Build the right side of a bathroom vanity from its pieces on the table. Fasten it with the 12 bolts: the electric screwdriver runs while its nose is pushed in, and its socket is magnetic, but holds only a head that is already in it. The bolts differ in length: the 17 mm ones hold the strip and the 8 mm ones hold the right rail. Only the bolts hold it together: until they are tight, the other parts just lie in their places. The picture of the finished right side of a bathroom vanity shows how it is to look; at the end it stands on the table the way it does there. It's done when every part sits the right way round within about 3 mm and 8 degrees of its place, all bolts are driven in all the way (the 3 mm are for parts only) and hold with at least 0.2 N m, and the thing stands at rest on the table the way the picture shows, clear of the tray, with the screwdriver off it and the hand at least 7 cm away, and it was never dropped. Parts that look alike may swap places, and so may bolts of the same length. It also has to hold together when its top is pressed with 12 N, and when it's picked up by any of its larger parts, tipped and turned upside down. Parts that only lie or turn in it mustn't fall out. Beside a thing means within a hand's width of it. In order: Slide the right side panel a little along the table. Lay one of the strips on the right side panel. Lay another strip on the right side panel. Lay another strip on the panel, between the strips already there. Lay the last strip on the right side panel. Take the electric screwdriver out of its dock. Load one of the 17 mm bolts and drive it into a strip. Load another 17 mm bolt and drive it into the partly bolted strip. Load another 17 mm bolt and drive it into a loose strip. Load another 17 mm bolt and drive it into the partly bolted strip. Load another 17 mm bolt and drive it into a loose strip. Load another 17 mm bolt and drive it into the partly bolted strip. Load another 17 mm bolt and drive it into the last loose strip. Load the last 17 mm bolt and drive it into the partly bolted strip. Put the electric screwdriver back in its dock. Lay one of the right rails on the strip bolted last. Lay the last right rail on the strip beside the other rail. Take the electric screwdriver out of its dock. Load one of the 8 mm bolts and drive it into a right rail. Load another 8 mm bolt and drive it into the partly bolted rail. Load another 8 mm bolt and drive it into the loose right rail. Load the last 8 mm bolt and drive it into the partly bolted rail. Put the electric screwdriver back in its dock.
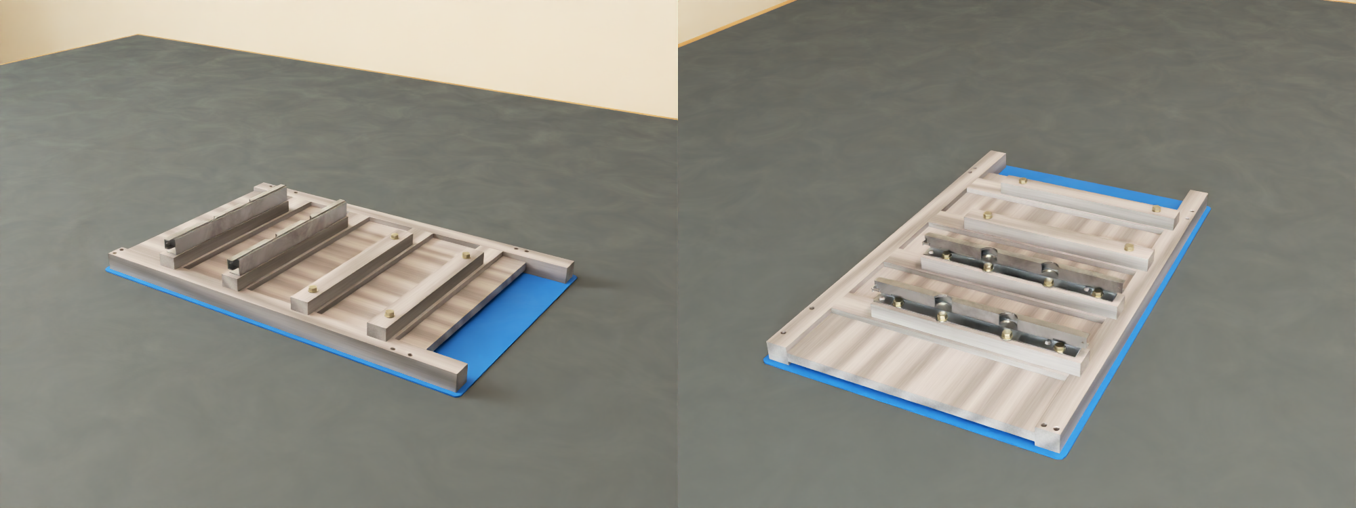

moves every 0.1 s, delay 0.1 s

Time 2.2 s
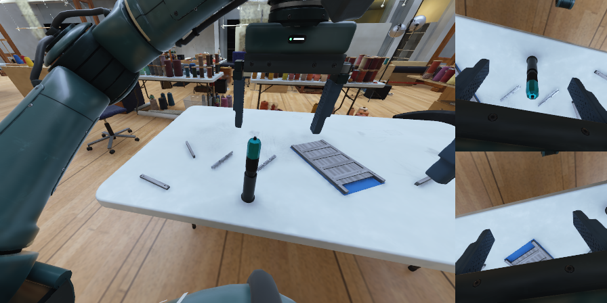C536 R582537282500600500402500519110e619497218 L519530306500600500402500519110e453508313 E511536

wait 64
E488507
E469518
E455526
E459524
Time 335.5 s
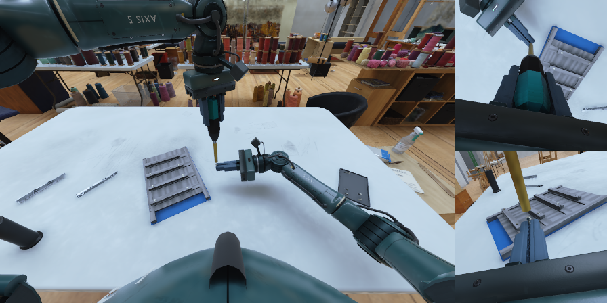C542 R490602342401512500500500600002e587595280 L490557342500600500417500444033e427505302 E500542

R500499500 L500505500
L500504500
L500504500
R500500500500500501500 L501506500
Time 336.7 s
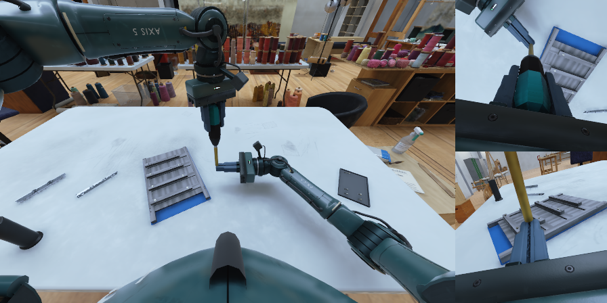C542 R489603342400502501501500600002e584598278 L491561342500600500417500444033e426507303 E500542

R500499499500499501500 L500499499
L500499499
R500499500 L500500500
hold
hold
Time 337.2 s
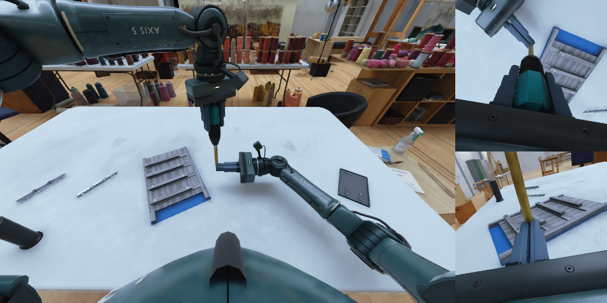C542 R489602342400502500500500600002e584599278 L490560342500600500417500444033e426507303 E500542

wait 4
R500500500500500500514
R500500500500500500507
hold
hold
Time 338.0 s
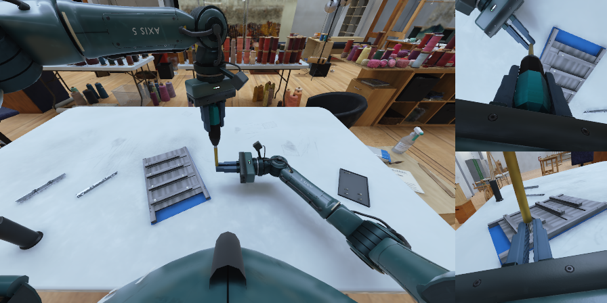C542 R489603342400502500500500600012e584598278 L491561342500600499417499444033e426507303 E500542

R501499500 L500497500
R505499499 L500493500
R513500500497500499500 L495488501e498493496
R523502500492501497500 L487483503
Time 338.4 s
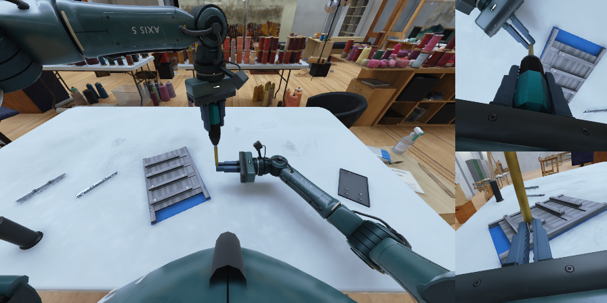C542 R490602342400502500500500600007e584598277 L490560342500600500417500444033e426507303 E500542

R533502502484501493500 L474482506
R541502503474502489500 L461486510
R546502504467504486500 L452492512
R548503504464507485500 L448497513e469503489
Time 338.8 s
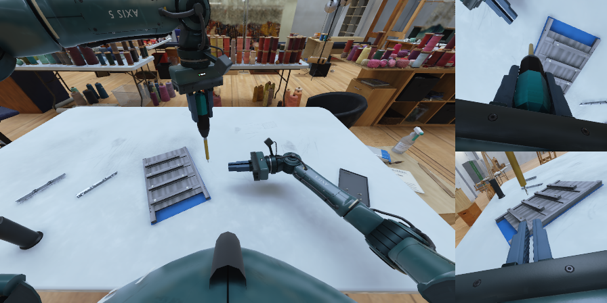C542 R503603343401511500503523597007e594593277 L480554344500600500417500444033e420505300 E500542

R547503503464509485500 L448500512
R546504503464510485500 L448502513
R546504503464513484500 L448504513
R547503504464515483500 L448505513
